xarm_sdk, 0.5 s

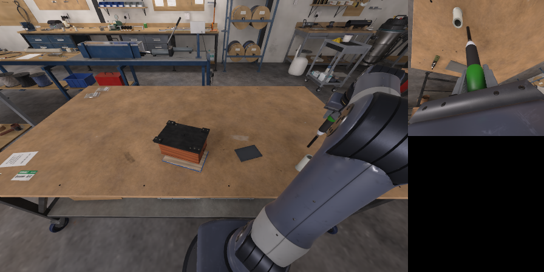R 478 -389 345, 39 -30 -87, 62 78 1, 35. Base. Head 0 45. Camera 22 152 698, 70 0 -71, 0 -100 0
arm.set_servo_cartesian([478.2, -388.6, 344.9, 179.5, 29.7, 141.3])
arm.set_gripper_position(267)
base.move(0.0, 0.0, 0.0)
head.move(0.0, 45.4)

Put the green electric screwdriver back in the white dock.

arm.set_servo_cartesian([452.7, -410.1, 318.0, 179.7, 30.0, 137.2])
arm.set_gripper_position(2)
base.move(-0.1, 0.1, 0.0)
